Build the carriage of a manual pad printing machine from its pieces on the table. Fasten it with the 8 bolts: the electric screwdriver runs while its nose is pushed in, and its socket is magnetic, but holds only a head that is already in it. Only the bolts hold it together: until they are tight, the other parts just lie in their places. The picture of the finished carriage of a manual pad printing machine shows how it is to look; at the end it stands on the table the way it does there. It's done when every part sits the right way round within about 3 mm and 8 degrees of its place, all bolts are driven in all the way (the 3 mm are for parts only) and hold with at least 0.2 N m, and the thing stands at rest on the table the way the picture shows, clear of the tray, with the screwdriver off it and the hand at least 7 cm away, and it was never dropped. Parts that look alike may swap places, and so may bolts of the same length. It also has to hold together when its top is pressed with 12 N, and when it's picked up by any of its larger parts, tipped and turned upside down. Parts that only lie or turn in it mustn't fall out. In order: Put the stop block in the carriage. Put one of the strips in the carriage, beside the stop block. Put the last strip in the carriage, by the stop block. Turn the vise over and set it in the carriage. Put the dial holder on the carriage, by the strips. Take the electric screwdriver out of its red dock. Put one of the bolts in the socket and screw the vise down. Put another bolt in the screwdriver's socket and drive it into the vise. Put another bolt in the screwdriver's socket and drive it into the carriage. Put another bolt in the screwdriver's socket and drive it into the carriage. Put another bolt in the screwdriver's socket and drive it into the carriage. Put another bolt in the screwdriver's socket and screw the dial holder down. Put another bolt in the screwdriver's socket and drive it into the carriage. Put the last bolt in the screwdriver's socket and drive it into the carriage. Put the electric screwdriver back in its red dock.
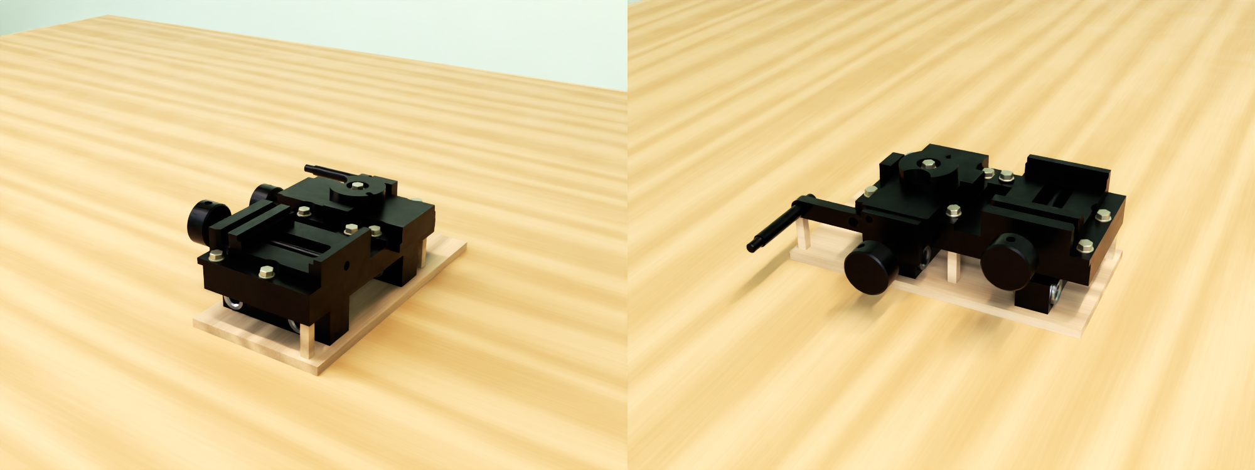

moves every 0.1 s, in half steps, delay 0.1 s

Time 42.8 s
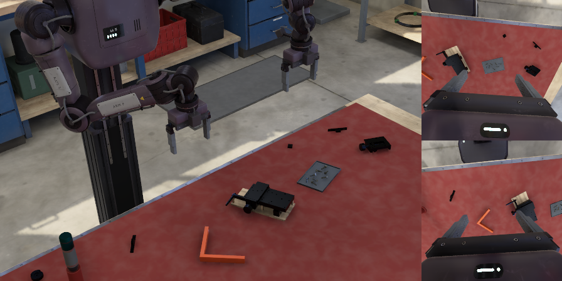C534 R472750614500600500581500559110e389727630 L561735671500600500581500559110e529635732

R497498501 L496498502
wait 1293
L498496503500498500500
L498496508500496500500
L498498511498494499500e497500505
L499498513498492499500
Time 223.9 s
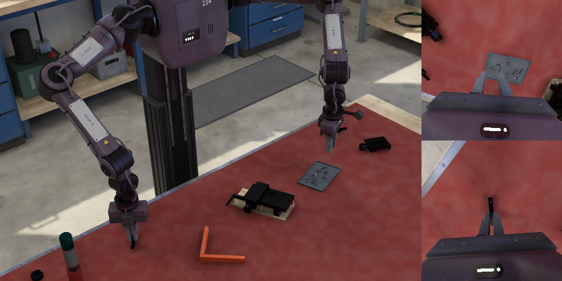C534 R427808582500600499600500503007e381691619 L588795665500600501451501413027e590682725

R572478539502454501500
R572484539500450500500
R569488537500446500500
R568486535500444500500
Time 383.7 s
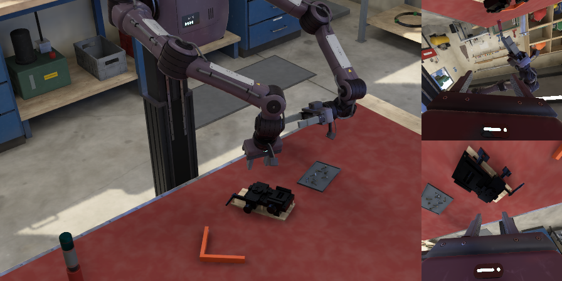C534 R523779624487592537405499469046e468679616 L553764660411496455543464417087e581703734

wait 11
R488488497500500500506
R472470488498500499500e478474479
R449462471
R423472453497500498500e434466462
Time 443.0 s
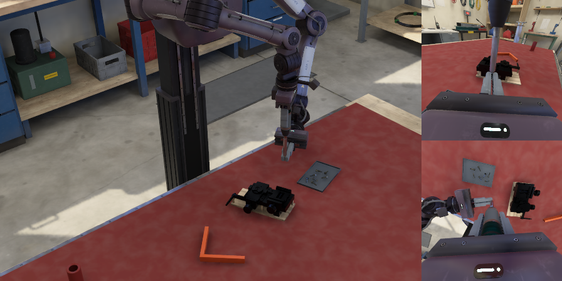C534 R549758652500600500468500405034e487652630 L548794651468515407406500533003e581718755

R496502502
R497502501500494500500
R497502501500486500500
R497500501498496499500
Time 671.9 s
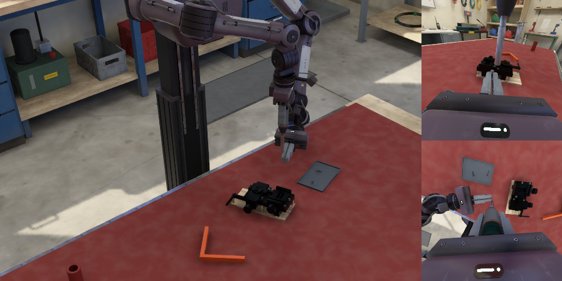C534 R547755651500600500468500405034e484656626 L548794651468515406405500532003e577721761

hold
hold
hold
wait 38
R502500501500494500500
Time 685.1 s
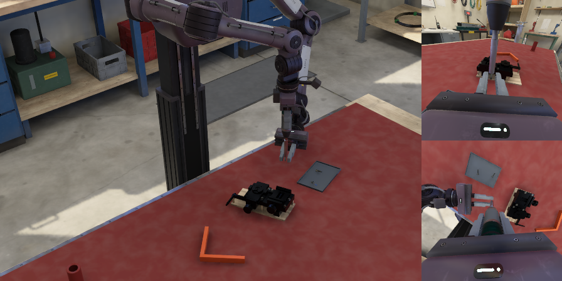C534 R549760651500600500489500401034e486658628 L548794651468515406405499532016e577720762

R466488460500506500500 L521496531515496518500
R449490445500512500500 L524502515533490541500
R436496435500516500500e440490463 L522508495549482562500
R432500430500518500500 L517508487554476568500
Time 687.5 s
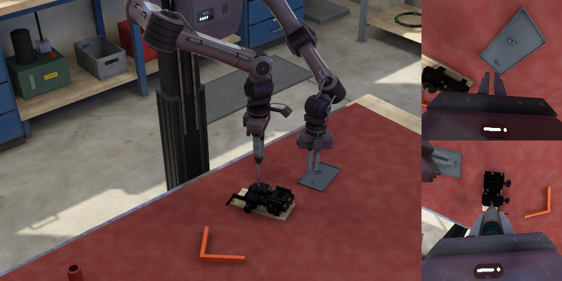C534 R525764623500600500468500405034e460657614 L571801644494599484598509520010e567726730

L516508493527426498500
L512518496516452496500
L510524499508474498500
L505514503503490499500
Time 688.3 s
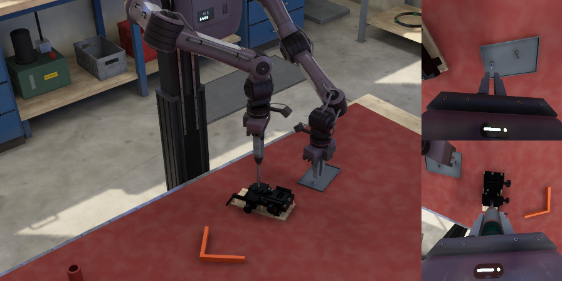C534 R525764623500600500468500405034e460657614 L575806642500600500576500564010e562724720

hold
hold
hold
hold
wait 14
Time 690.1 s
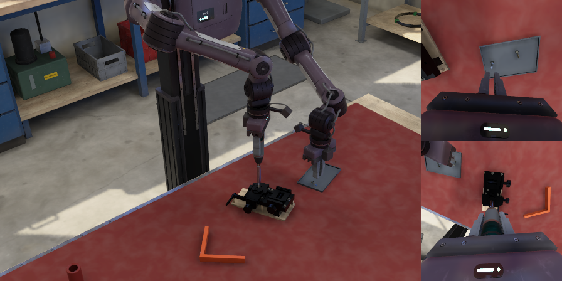C534 R525764623500600500468500405034e460657614 L575806642500600500577500564010e562724720

hold
hold
hold
hold
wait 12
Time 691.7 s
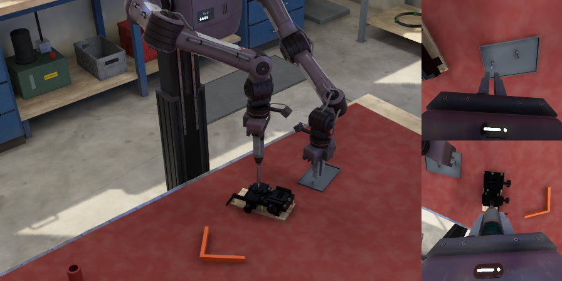C534 R525764623500600500468500405034e460657614 L575806642500600500577500564010e562724720

hold
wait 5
R493500503
R491502504
R491504504
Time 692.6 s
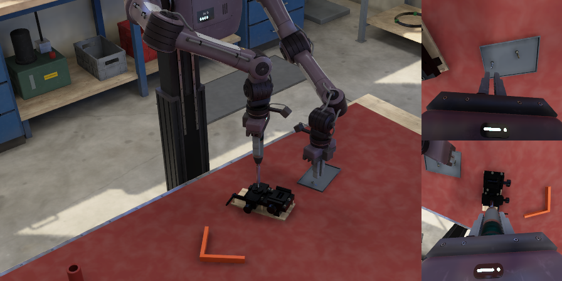C534 R524765623500600500468500405034e460657614 L575806642500600500577500564010e562724720

R493504503
R496504502
R498502503
R500502504
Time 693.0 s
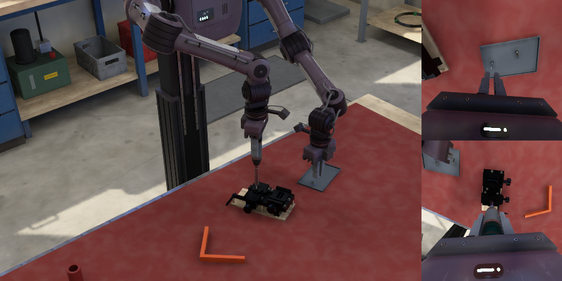C534 R523766624500600500468500405034e460658614 L575806642500600500577500564010e562724720

R500504504
R498504503
R498506503
hold
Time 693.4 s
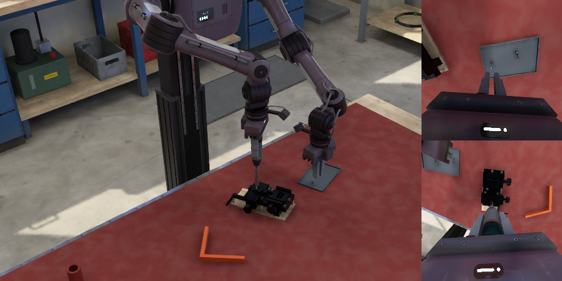C534 R523767624500600499468500405034e460659614 L575806642500600500577500564010e562723720

hold
hold
hold
hold
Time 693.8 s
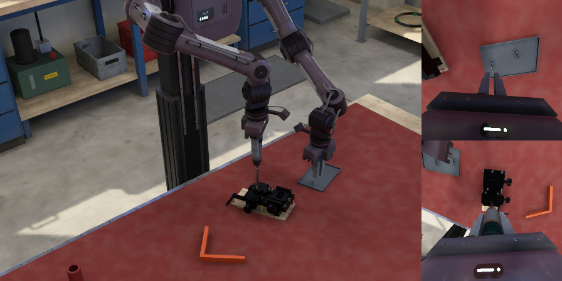C534 R523767624500600500468500405034e460659614 L575806642500600500577500564010e562723719

hold
hold
hold
hold
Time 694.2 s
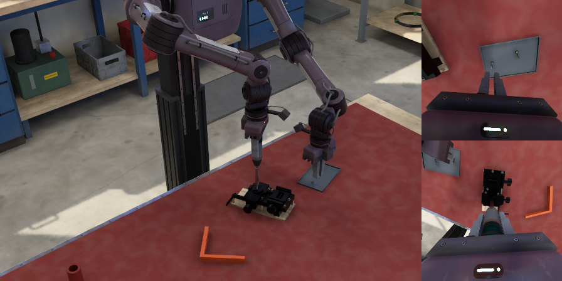C534 R523767624500600500468500405034e460659614 L575806642500600500577500564010e562723719

hold
hold
hold
hold
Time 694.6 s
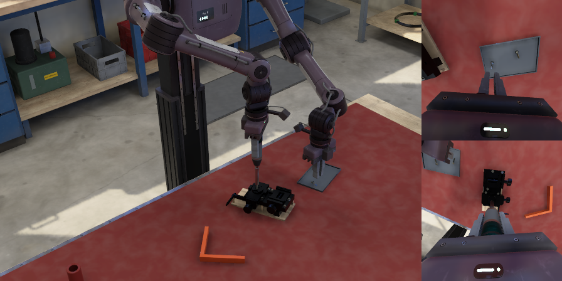C534 R523767624500600500468500405034e460659614 L575806642500600500577500564010e562723719

hold
R497500501
R497494501
R496490502
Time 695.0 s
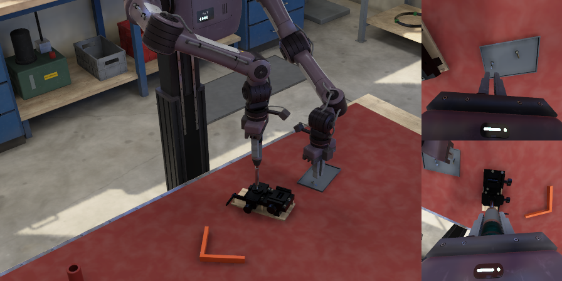C534 R523766624500600500468500405034e460658614 L575806642500600500577500564010e562724720

R498488503
R499488502
hold
hold
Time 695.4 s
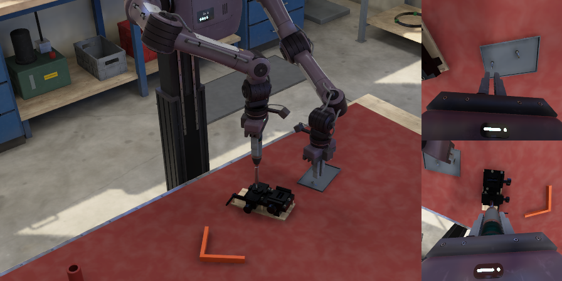C534 R523765624500600500468500405034e459658614 L575806642500600500577500564010e562724720

hold
hold
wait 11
R499498502
R501500503
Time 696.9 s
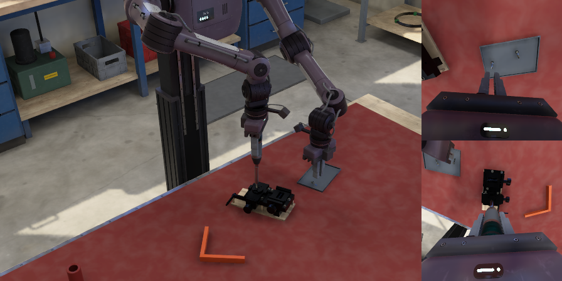C534 R523765624500600500468500405034e459658614 L575806642500600500577500564010e562724720

R501502503
R499502502
R498504503
R498504503
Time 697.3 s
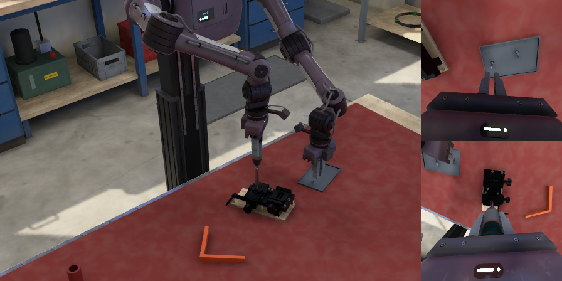C534 R523766624500600500468500405034e460658614 L575806642500600500577500564010e562724720

R499504502
R497506501
R497506501
R497506501
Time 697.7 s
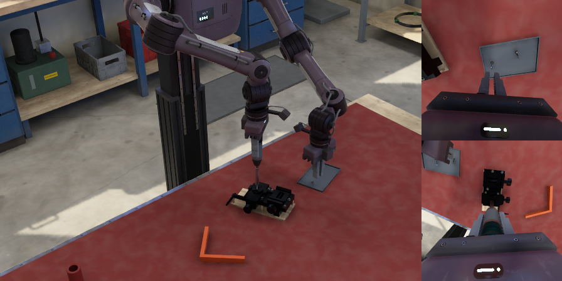C534 R523767624500600500468500405034e460659614 L575806642500600500577500564010e562723720

hold
hold
hold
hold
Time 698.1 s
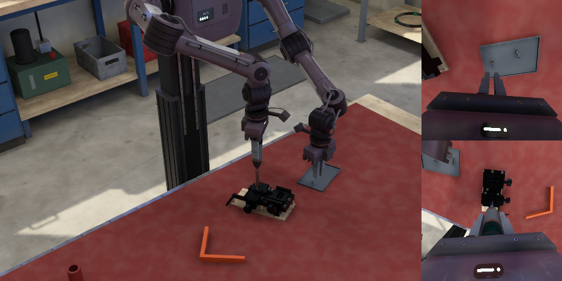C534 R523768624501600500468500405034e460659614 L575806642500600500577500564010e562724720

hold
hold
hold
hold
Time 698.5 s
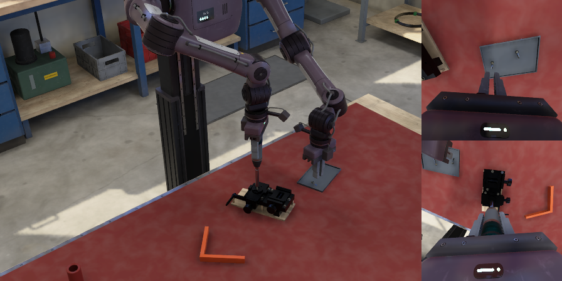C534 R523768624501600500468500405034e460659614 L575806642500600500577500564010e562724720

hold
hold
hold
hold
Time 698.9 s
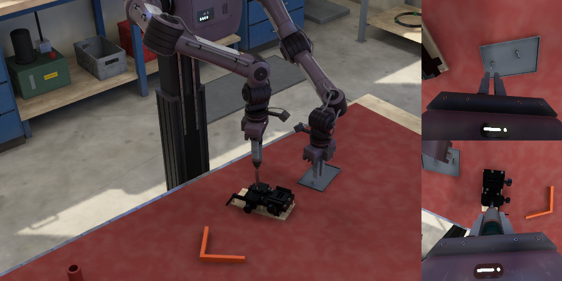C534 R523768624501600500468500405034e460659614 L575806642500600500577500564010e562724720

hold
R497502501
R497508501
R498510503
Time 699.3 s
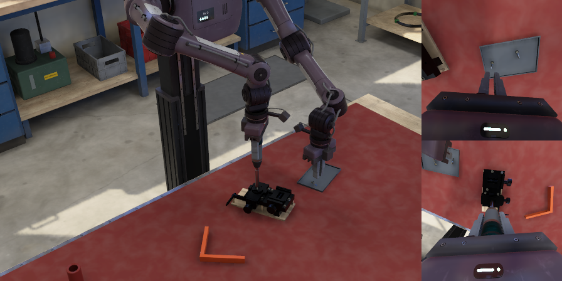C534 R523769624501600500468500405034e460660614 L575806642500600500577500564010e562724720

R498510503
R496512502
R496512502
R496512502
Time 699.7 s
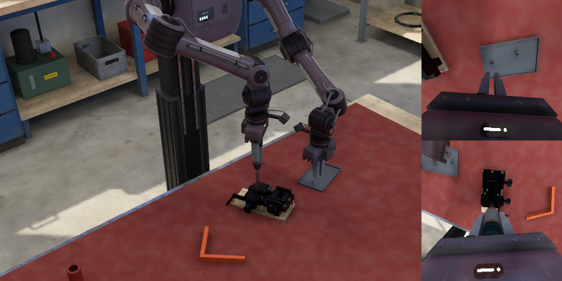C534 R523770624501600500468500405034e461661614 L575806642500600500577500564010e562723720

R496512502
hold
R496514502
hold
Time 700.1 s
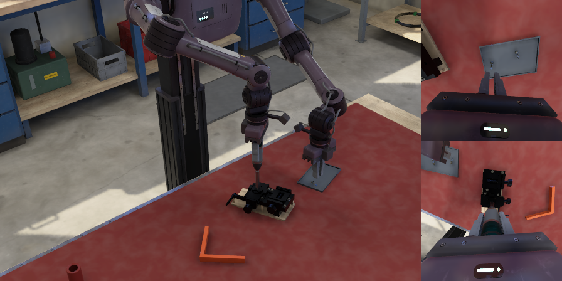C534 R524770624501600500468500405034e461661614 L575806642500600500577500564010e562723719

hold
hold
hold
R493514503
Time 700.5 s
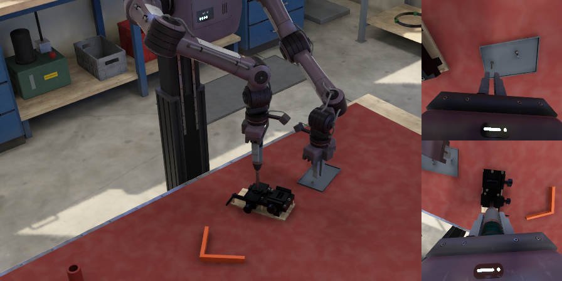C534 R524770624501600500468500405034e461661614 L575806642500600500577500564010e562723719

hold
hold
hold
hold
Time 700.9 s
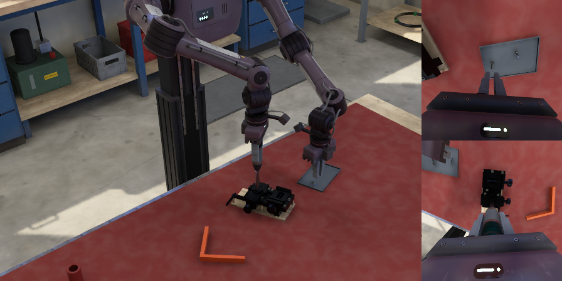C534 R523771624501600500468500405034e461661614 L575806642500600500577500564010e562723719

R496514502
hold
hold
R495514504
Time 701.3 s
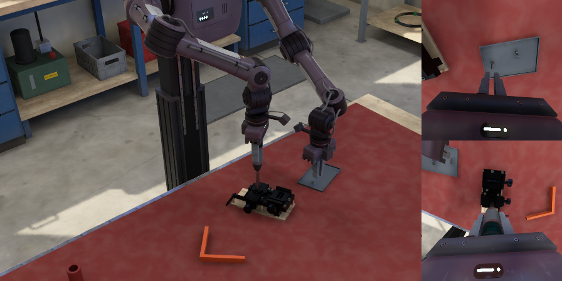C534 R524771624501600500468500405034e461661614 L575806642500600500577500564010e562723719

hold
hold
hold
R495514504
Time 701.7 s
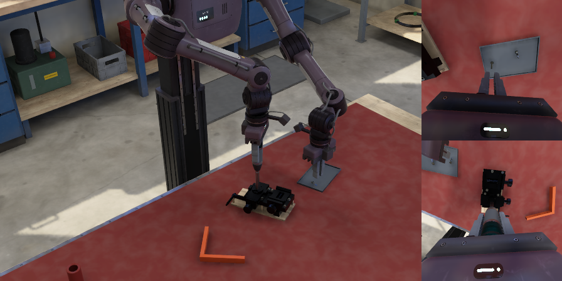C534 R524771624501600500468500405034e461661614 L575806642500600500577500564010e562723719

hold
R495514504
hold
R496514502
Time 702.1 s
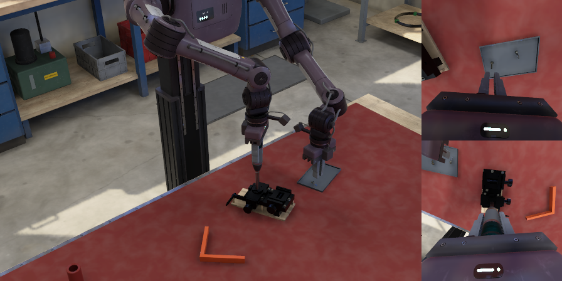C534 R524771624501600499468500405034e461662614 L575806642500600500577500564010e562723719

hold
R495514504
R495514504
hold
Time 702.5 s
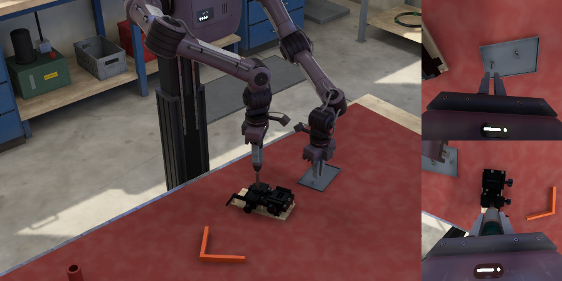C534 R524772624501600500468500405034e461662614 L575806642500600500577500564010e562723719

R495516504
hold
hold
hold
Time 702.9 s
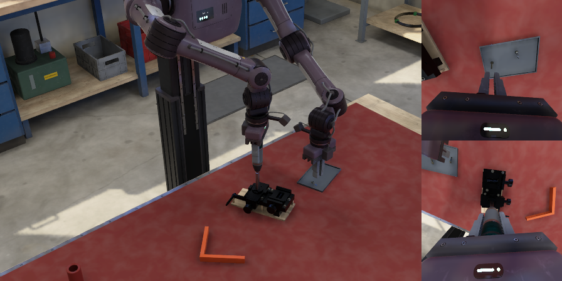C534 R524772624501600500468500405034e461662614 L575806642500600500577500564010e562723719

hold
hold
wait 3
Re458612496
hold
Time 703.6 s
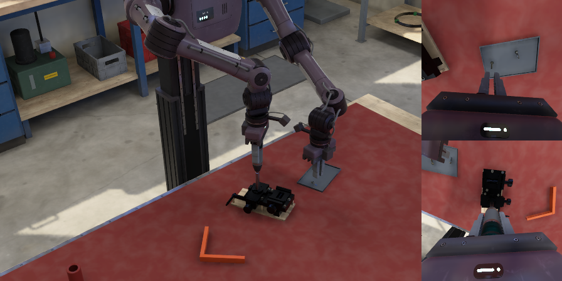C534 R524772624500600498468498405034e459669614 L575806642500600500577500564010e562724719

hold
hold
R495514504
hold
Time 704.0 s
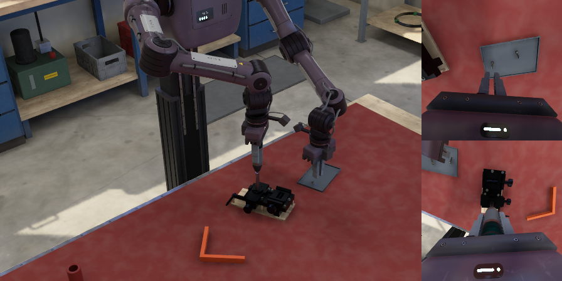C534 R524772624501600500468500405034e456675614 L575806642500600500577500564010e562724719

hold
hold
hold
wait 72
R495512504 L497506501
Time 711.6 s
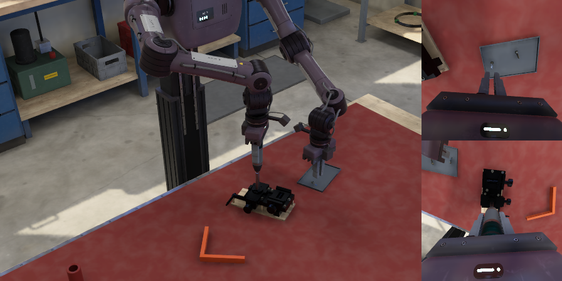C534 R524772624501600500468500405034e456675614 L575806642500600500577500564010e562724719

R493502503 L492524505
R495490501 L491536506
R495474501 L493536507
R496460502 L497526505
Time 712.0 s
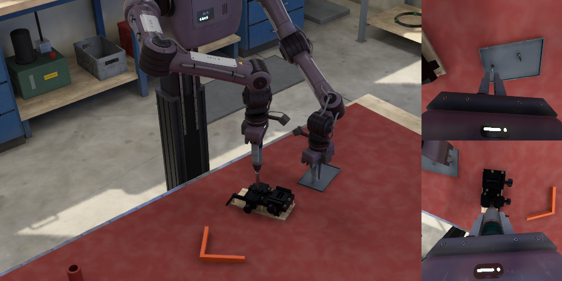C534 R523770623501600500468501405034e454674613 L574812642499600500576500564010e562724719

R500450504e508464498 L500520504498500499500
R501458505e510460499 L501514503e497488486
R502478504
hold
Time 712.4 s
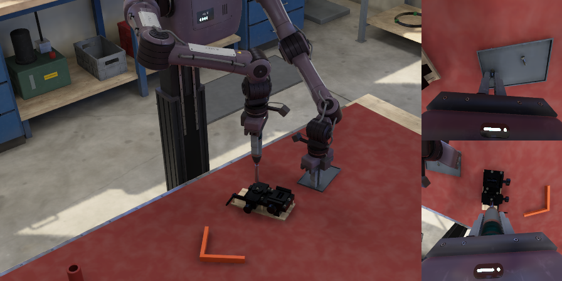C534 R523762624500600500468500405034e455667613 L574816643500600500577500564010e561723719

hold
L499498502501498498491
hold
L498498503
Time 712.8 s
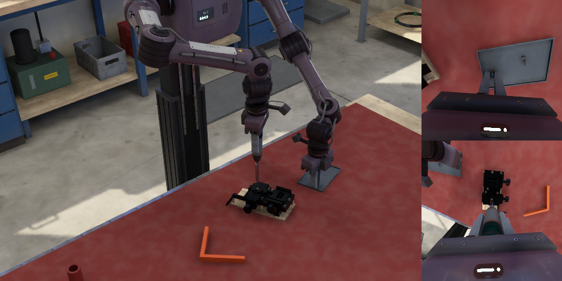C534 R523762624500600500468500405034e455667613 L574816642500600500576500565010e561723718

hold
R499496502
hold
hold
hold
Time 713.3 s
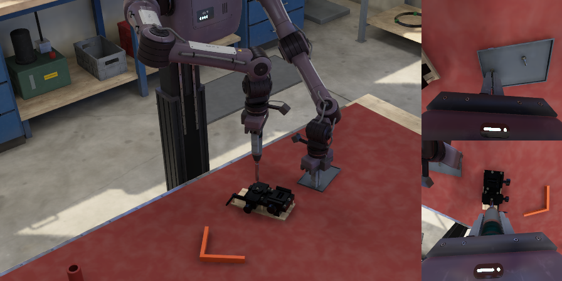C534 R523762624500600500468500405034e455667613 L574816643500600500576499565003e561723718

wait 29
L498494503497498501500
L491478506493492503500
L485464509487480506500
L478466510476460513500
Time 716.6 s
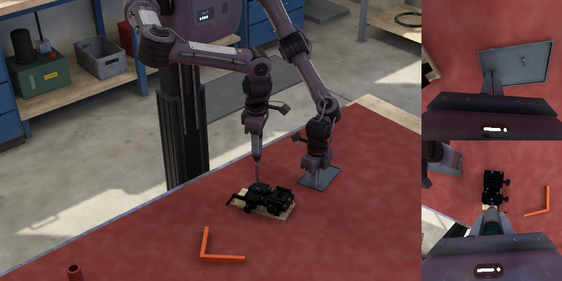C534 R523762623500600500468500405034e455667613 L573813643499600497573503569003e561726725

L473474509467444520500
L470480510463438526500
L470484510464438532500
L475484510465438537500e451524573
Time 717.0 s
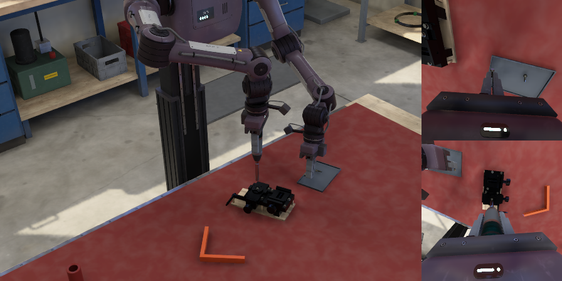C534 R523762624500600500468500405034e455667613 L568808645491596474543527586003e556733740

L474482508467440543500
L476482509468442548500
R501496505 L478484510469446551500
R513490522e523486505 L478484510471450555500
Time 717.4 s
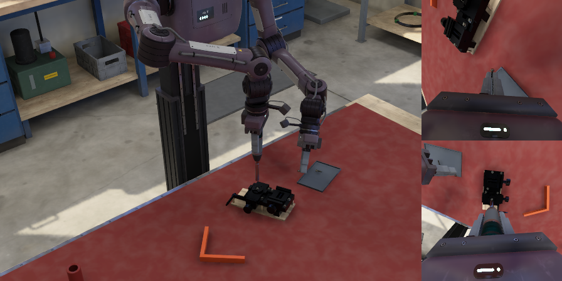C534 R523762624500600500468500405034e455667613 L562805647480579442481555581003e539738756

R525484539e540476511 L477482511473454559500
R542478554e558468517 L478480513475460564500e461500499
R554476566e570470524 L479480515475464567500
R555474571e573470530 L478480517477468568500e477510491
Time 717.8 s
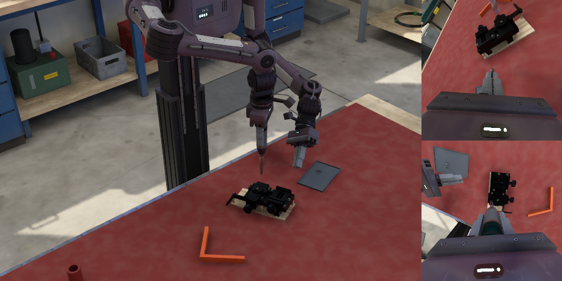C534 R529759631501600500468500405034e463662615 L558801649473557422437551559003e530737757

R557472568e571468537 L476476513477474568500
R549480562 L468480513479480569500
R545480553 L465476507481486561500
R528498538 L466486494489492540500
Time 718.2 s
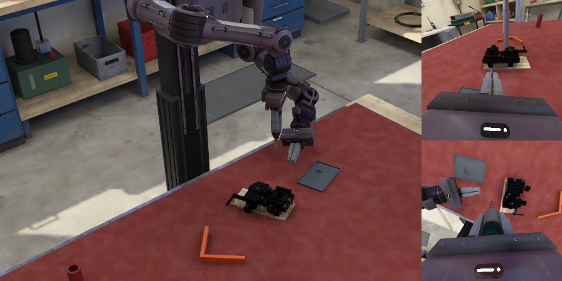C534 R543754647500600500468500405034e480657624 L552796653469523408407512535003e526739754

R515506521 L474494484496496518500
R506504509 L482496487499500506500
R498500503 L491498495
hold
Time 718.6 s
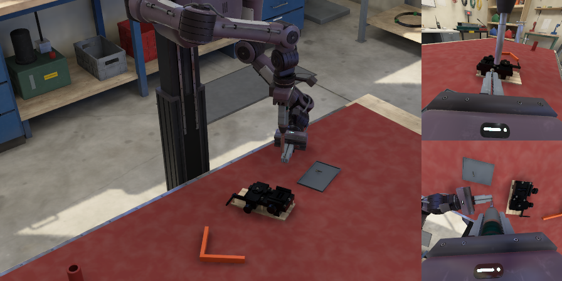C534 R547755651500600500468500405034e483659626 L547795650468515406405499532003e525738752

hold
hold
hold
hold
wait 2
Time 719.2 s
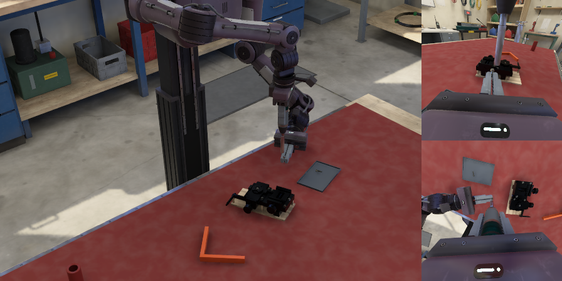C534 R546755651500600500468500405034e483659625 L547795650468515407405500532003e525738752

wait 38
R500498500
R505504496500496500500
R506508494500494500500
R505508496498494499500
R501506498
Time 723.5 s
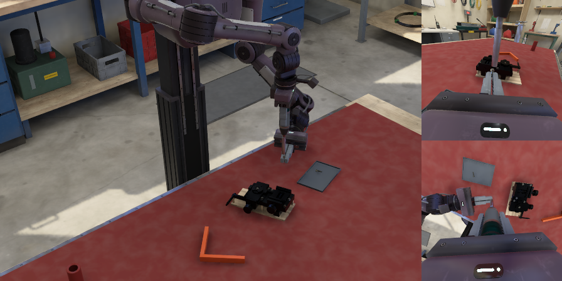C534 R548757650500600500471500404034e484660626 L547795650468515407405500532003e525738752

hold
hold
R496496502
hold
hold
